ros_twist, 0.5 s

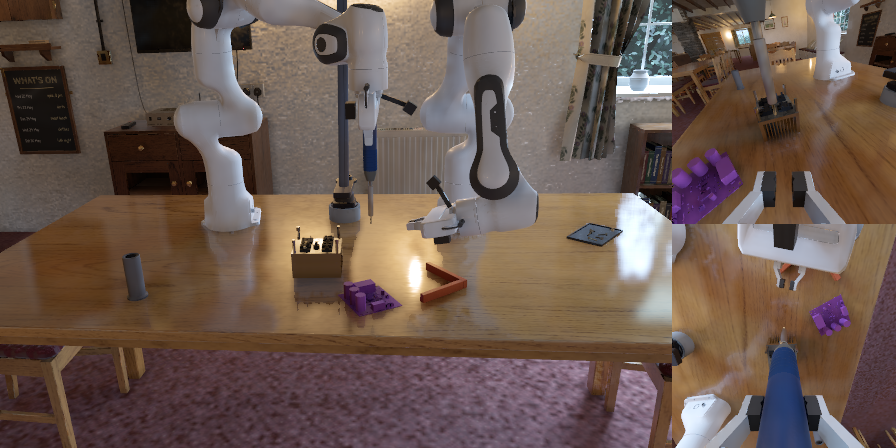R 402 105 337, -1 0 -100, 100 0 -1, 32. L 408 207 126, -17 -96 -21, -97 20 -13, 13. Camera 1678 178 585, -93 -12 -34, -11 99 -4

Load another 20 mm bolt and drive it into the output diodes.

right_twist: {linear: {x: 0.051, y: -0.186, z: -0.023}, angular: {x: 0.00, y: 0.00, z: 0.00}}
right_gripper: {position: 0.000}
left_twist: {linear: {x: 0.039, y: 0.226, z: -0.022}, angular: {x: 0.33, y: -0.67, z: -0.21}}
left_gripper: {position: 0.008}
